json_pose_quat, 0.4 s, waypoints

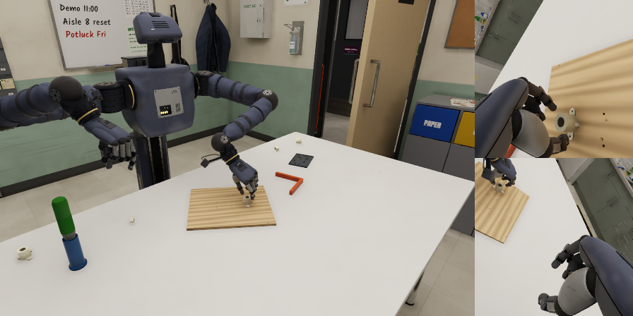R 451 -362 290, 0 -6 -100, 74 67 -4, 27, tips 15 18 124, 15 76 125, 7 44 74, -10 40 66, -21 39 60. L 523 59 51, 3 25 -97, -100 3 -2, 25, tips 15 -19 124, 15 -75 125, 6 -44 74, -10 -40 66, -22 -39 59. Camera 1186 -616 624, -66 63 -41, 69 73 0
{"right": {"position": [0.451, -0.362, 0.290], "rotation": [0.011, 0.403, 0.915, -0.029], "gripper": 0.027, "thumb": [0.015, 0.018, 0.124], "index": [0.015, 0.076, 0.125], "middle": [0.007, 0.044, 0.074], "ring": [-0.010, 0.040, 0.066], "little": [-0.021, 0.039, 0.060]}, "left": {"position": [0.523, 0.059, 0.051], "rotation": [0.097, -0.692, 0.710, 0.081], "gripper": 0.025, "thumb": [0.015, -0.019, 0.124], "index": [0.015, -0.075, 0.125], "middle": [0.006, -0.044, 0.074], "ring": [-0.010, -0.040, 0.066], "little": [-0.022, -0.039, 0.059]}}

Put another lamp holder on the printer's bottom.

{"right": {"position": [0.389, -0.462, 0.307], "rotation": [0.051, 0.591, 0.796, -0.123], "little": [-0.021, 0.039, 0.059]}, "left": {"position": [0.530, 0.110, 0.105], "rotation": [0.003, -0.584, 0.789, 0.191], "thumb": [0.015, -0.020, 0.124], "middle": [0.007, -0.044, 0.074]}}
